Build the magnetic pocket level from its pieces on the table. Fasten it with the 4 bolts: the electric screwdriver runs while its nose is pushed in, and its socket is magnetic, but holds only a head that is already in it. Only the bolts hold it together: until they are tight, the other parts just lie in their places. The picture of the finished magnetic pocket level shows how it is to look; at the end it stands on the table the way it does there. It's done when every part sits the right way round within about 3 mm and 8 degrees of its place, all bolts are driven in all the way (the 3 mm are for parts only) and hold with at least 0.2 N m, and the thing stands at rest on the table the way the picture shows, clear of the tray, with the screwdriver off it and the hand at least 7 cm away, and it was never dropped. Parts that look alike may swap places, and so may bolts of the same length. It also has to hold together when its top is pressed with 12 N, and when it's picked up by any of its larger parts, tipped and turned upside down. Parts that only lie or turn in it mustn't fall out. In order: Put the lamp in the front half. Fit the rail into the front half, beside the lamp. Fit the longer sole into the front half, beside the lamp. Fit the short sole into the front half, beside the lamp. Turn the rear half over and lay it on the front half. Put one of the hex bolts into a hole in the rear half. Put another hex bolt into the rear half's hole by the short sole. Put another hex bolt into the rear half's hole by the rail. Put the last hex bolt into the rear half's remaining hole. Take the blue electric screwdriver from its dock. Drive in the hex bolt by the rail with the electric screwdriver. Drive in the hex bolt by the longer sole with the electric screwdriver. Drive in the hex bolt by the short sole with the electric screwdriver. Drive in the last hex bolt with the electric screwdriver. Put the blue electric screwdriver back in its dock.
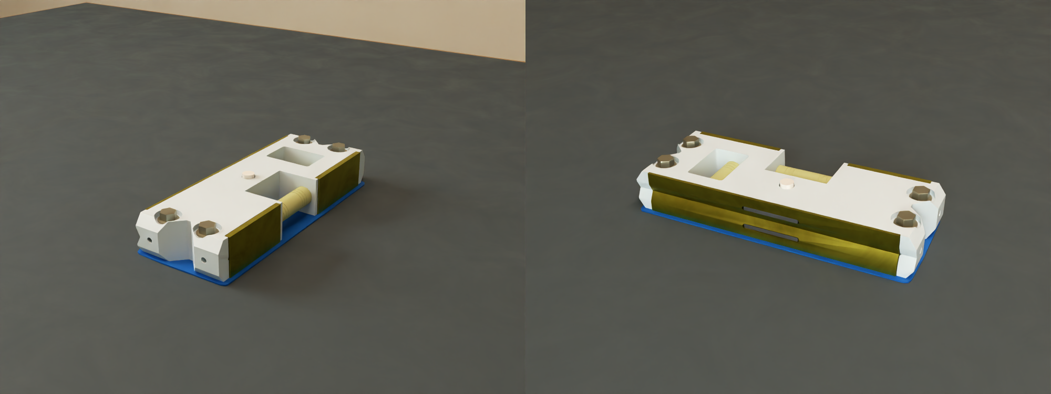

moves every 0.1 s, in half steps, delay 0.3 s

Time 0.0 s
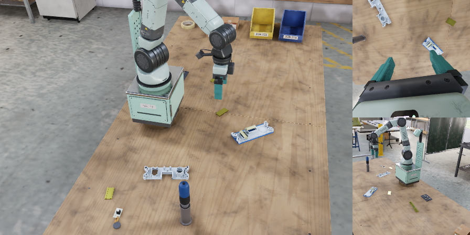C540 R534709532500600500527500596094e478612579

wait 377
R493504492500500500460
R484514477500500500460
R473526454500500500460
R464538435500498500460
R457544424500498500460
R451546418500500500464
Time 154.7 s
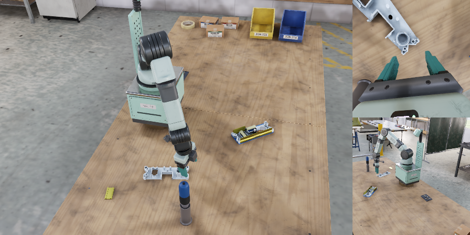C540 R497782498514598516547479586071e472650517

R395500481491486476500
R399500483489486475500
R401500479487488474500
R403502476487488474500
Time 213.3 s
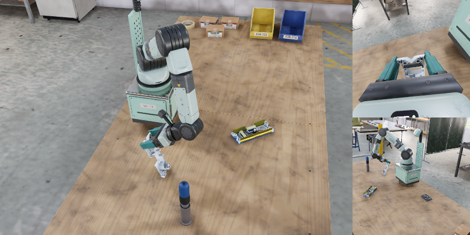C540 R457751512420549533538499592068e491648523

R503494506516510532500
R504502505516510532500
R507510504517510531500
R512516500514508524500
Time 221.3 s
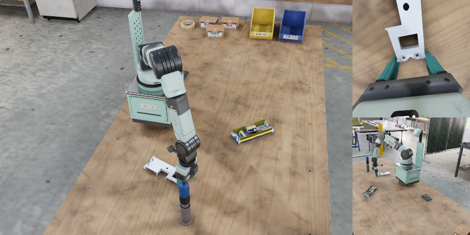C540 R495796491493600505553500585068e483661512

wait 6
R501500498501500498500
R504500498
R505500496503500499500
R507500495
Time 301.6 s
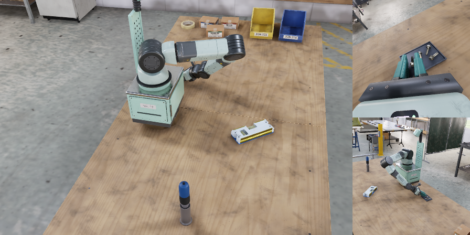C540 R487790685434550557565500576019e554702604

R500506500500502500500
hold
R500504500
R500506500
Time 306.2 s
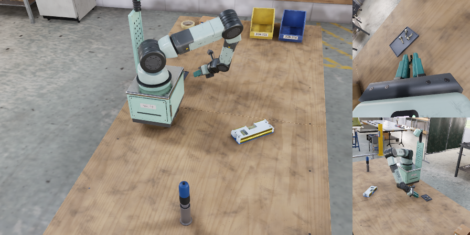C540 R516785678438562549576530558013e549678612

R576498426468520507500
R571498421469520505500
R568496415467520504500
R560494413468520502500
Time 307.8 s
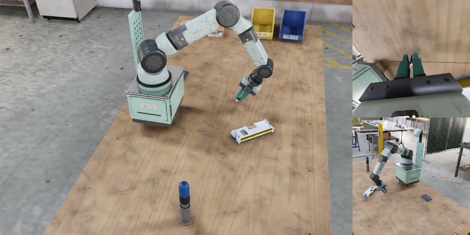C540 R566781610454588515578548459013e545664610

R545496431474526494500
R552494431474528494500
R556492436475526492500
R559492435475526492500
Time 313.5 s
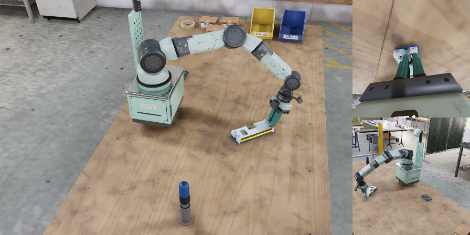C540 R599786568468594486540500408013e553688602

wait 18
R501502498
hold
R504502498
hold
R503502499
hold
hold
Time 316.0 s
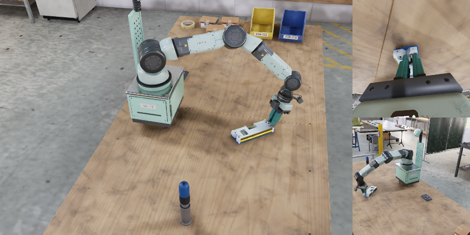C540 R599786568468594487540500408013e553689602

R501500498
hold
R500500500
hold
hold
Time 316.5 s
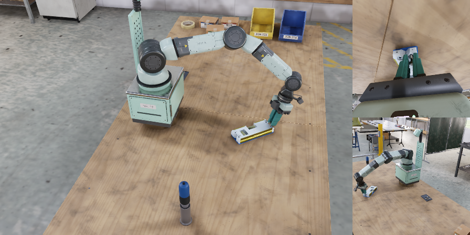C540 R600786568468594487540501408013e553689602

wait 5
R500502500
R499504502
R501508503
R501510503
R502510501
R502508501
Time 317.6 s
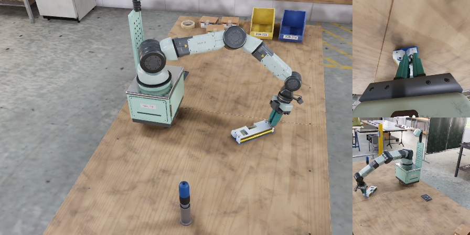C540 R599787568468594487540500408013e553690602

R502506501
R502506501
R502506501
R500500500
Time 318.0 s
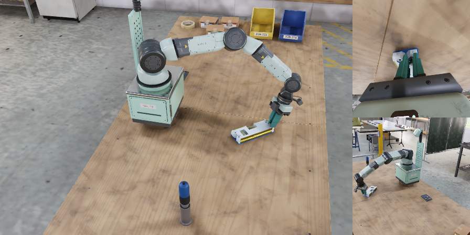C540 R600789568468594487540500408013e554691602

hold
hold
hold
hold
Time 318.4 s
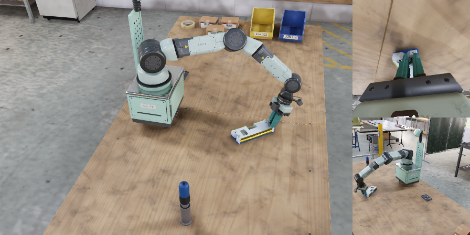C540 R599789568468594487540500408013e554691602

hold
hold
R502500501500500500515
R502500501500500500506
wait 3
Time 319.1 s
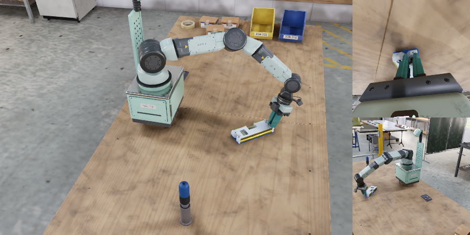C540 R600789568468594487540500408026e554691602

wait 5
R500498500
R500492500
R498486499
R497478501
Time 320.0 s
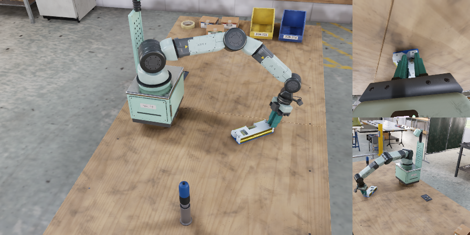C540 R600789568468594487540500408019e554691602

R499474502
R500476500
R499482497
hold
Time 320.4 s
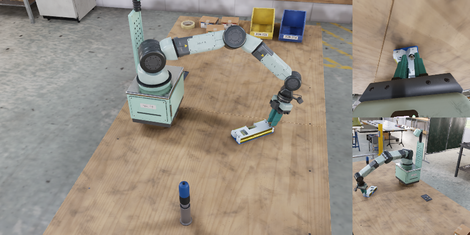C540 R599785568468594487540500408019e553689602

hold
hold
hold
hold
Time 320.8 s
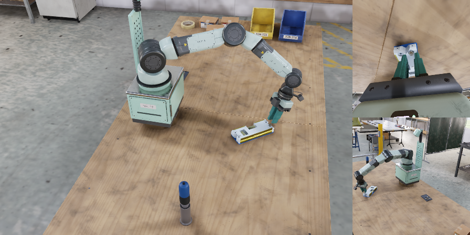C540 R599782568468594487540500408019e553686602

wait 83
Re501492491
Re500488484
R499500502
R486502515499496497500
R472502532499488497500
R458498552498480496500
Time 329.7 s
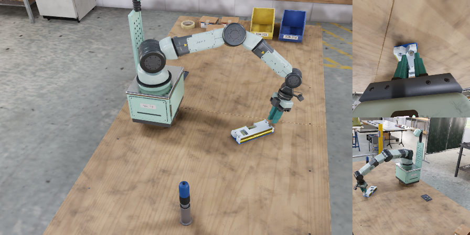C540 R599782568468594487540500408019e553684600

R446498568499476495500
R437500579499474495500
R435500576496474495500
R435500583496472495500
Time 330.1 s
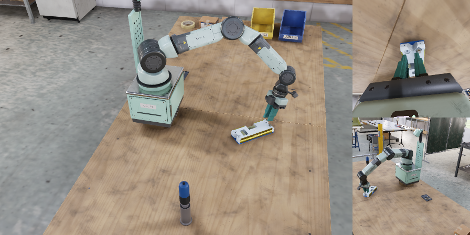C540 R594782574472594483547499412019e550678608

R440502583495472497500
R444502583495472497500
R450500582495472497500
R450500589494470499500
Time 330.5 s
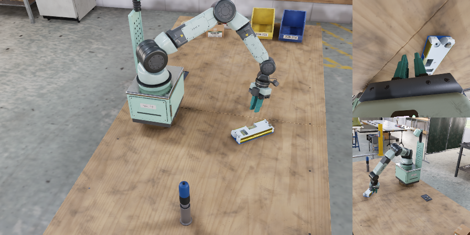C540 R580782591480595477564495423019e541666624

R452502590491472499500
R449504591491472499500
R447504587493474500500
R450502586493476500500e436500558
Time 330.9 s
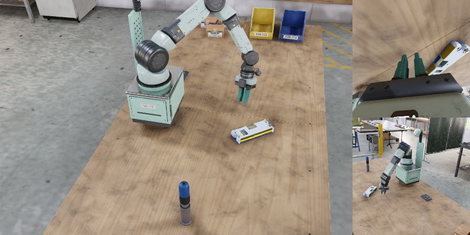C540 R569783610488594469579490439019e530661640

R451500587493476500500
R457498586493476500500
R456498588490476501500
R452496586490476501500
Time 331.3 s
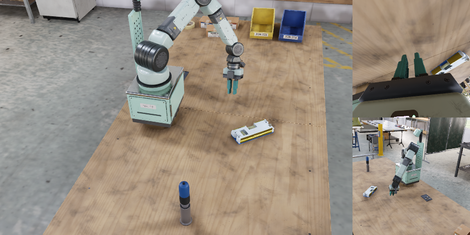C540 R557783631496592461590486459019e512661659

R446494584490476501500
R438496578490476501500
R431498575489476503500
R428498567489478503500
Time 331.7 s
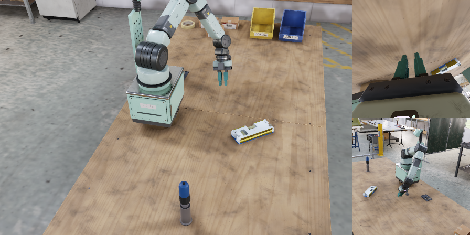C540 R548783648503589455596485475019e500663667

R421500567489478503500
R420498565488478505500
R417496567488478505500
R424496562488478505500
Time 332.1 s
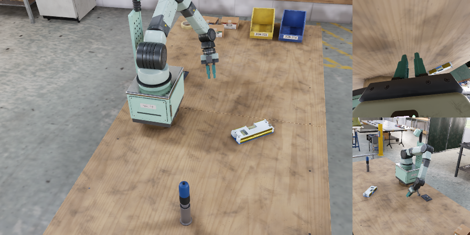C540 R533782664510586449599485493019e484666674

R424500562485478505500e461520512
R422502563483476506500e479522508
R423502561484476507500e488526509
R419504564484476507500e494534510
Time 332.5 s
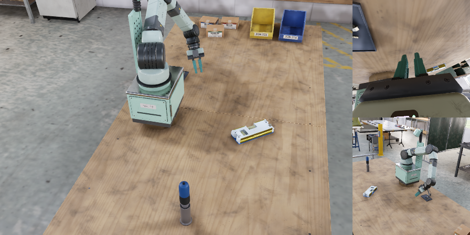C540 R516781678516581444599488511019e469669678

R422506563483478506500e502546513
R438514550485482505500
R460522530491490504500e497546510
R479528513
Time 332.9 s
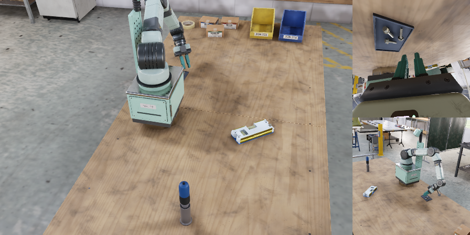C540 R497782694525574437595496532019e465678681

R496524502
R503516499
hold
hold
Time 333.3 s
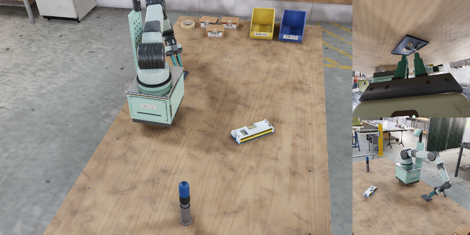C540 R489786700527570435592500539019e465685683

hold
hold
hold
hold
hold
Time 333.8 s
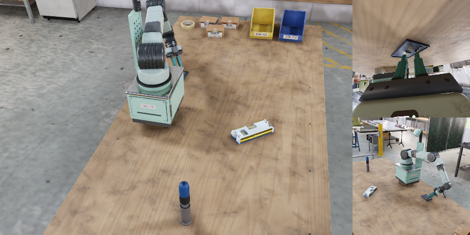C540 R489788700527571435592500538019e465686683

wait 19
R500502500
R500506500
R502510501
R503512499
R503510499
R503510499
R503510499
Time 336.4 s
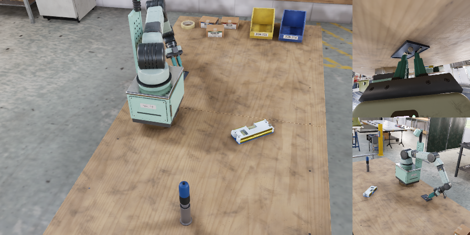C540 R490789700527571435592500538019e465688683

R500508500
R498506499
R498504499
R500504500
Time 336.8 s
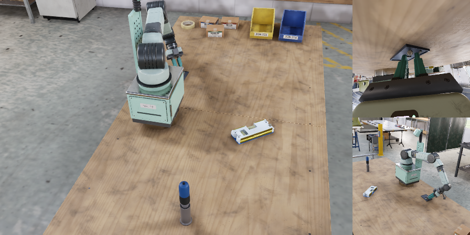C540 R490791699527571435592500538019e466689683

R502504501
R502504501
R502504501
R503504499
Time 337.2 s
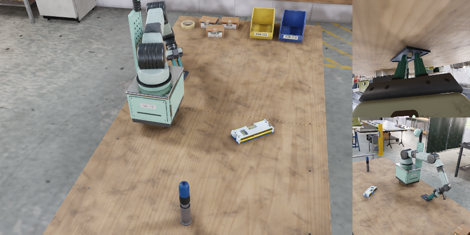C540 R490792699527571435592500538019e465691684

R501504498
R501504498
R500500500
hold
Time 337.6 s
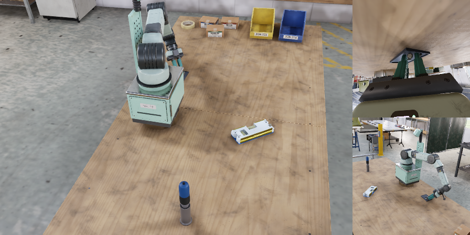C540 R490793699527571435592500538019e466691684

hold
hold
hold
hold
hold
R500500500500500500480
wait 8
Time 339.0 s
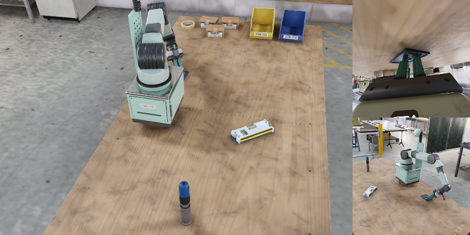C540 R490793699527571435592500538014e466691684

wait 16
R500496500
R500486500
R505478496500498500500
R514476487500496504500
R529478475500494512500
R546484462501490522500
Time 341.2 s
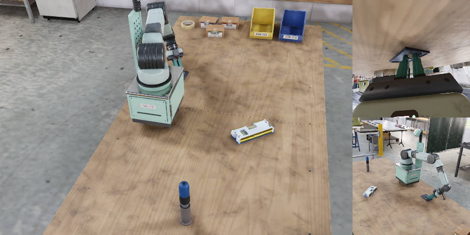C540 R490792699527571435592500538013e466690683

R559488451503486530500
R570490444504484533500
R575494442504482533500
R575496442503482530500
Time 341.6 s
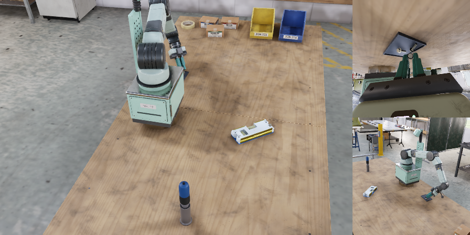C540 R496787694524573436590508543013e471681682

R579496440503482530500
R575496442506484529500
R579496440506484529500
R580496435507482527500e589480443
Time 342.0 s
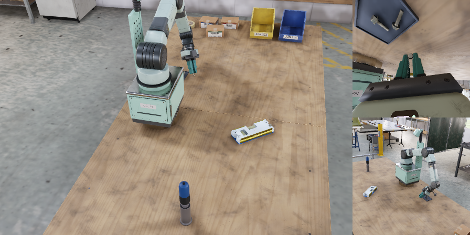C540 R512786682514580441579527555013e488671675

R574498432507482527500
R573496431507482527500
R567494428508482526500
R565494420508482526500
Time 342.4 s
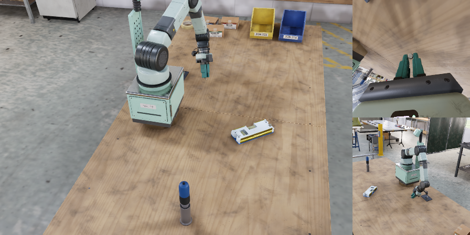C540 R529785668503584446564540566013e506665665

R560492417510482527500
R558490413510482527500
R554490411511480525500
R551494412511480525500
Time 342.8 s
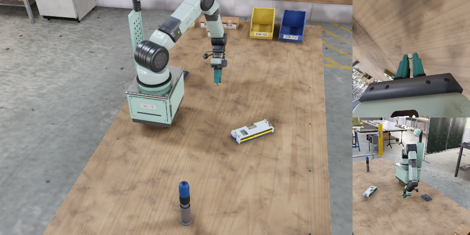C540 R544784652493587451545546576013e522662650

R551494412511480525500
R549494415513480526500
R548494422515480525500
R547494419515480525500
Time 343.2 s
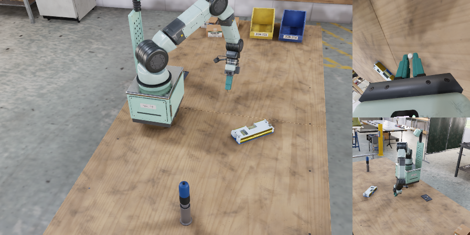C540 R557782631481588457522546586013e537661627

R547494416515480525500e534522406
R548492414517478526500
R551492412518478524500
R557494415518480524500
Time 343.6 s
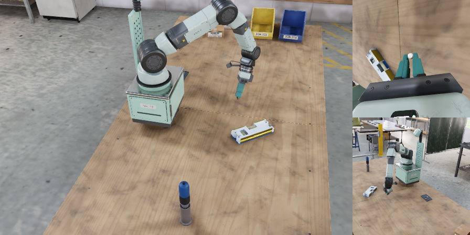C540 R567781615472588463503539592013e543662613

R558496420519480523500
R562496422519480523500
R563498428519480523500
R557500434520480521500
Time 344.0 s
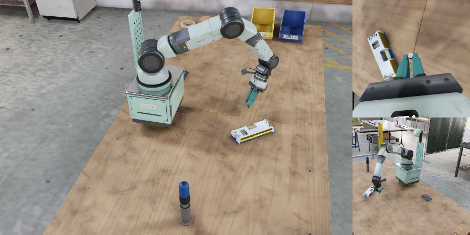C540 R578779597460586470482525595013e549670594

R548504442518482517500
R532518461510490511500
R518528478502496504500
R507528492
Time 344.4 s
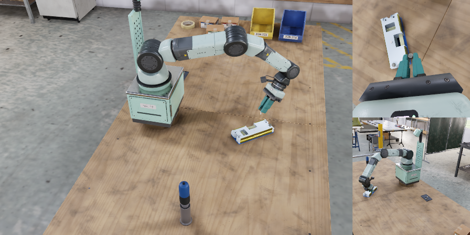C540 R592779579449583477464504593013e553690583

R503520499
R502510501
hold
hold
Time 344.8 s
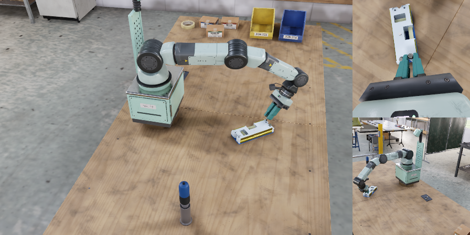C540 R596783575447582478461500592013e554699583

hold
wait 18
R500500500502500501500
R500502500
R500504500503502502500
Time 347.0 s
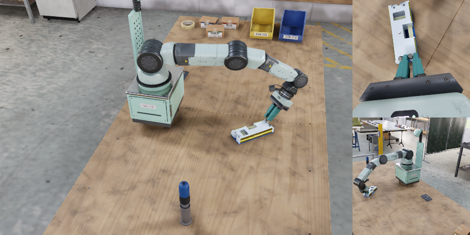C540 R596785575447582478461500592013e554700583

R499504502
R497504501502502501500
R500504500
R500506500
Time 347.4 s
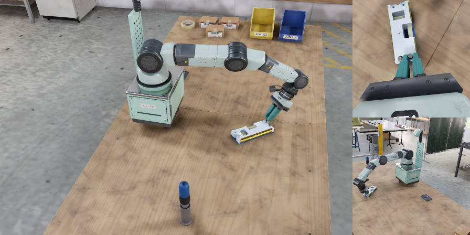C540 R596785575446581480462498592013e554702583

R500506500
R498508499
R498508499
R498508499
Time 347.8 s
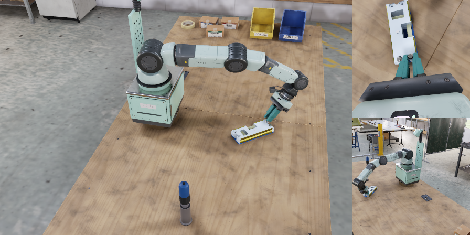C540 R596786575446582480462497593013e554703583

R498508499
R498506499
R498506499
hold
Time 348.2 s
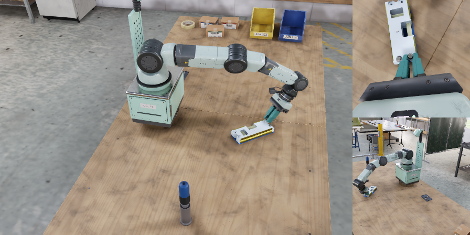C540 R596788575446582480462497593013e554704583

R498504499
hold
R500500500
hold
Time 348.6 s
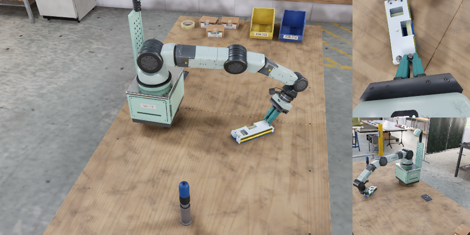C540 R596788575446582480462497593013e554705583

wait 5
R498500499500500500514
R498500499500500500506
hold
R500500500
hold
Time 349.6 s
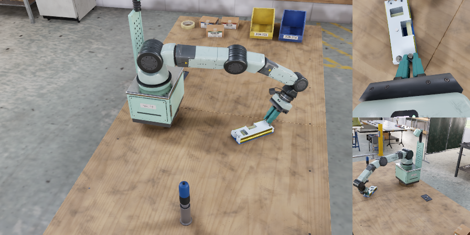C540 R596788575446581480462497593017e554705583

hold
hold
hold
hold
